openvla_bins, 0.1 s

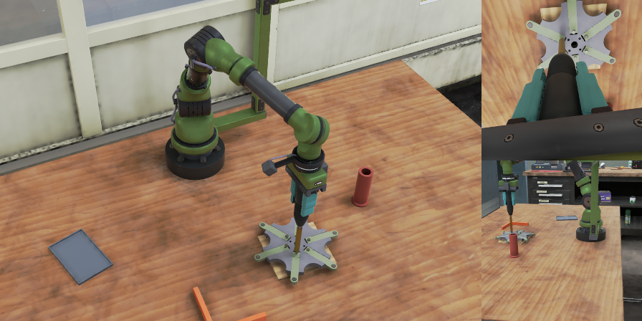R 139 98 1499, -3 74 67, -45 -61 65, 36. Camera 1290, 3 -73 -68

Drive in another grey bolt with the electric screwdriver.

128 128 128 128 128 128 68
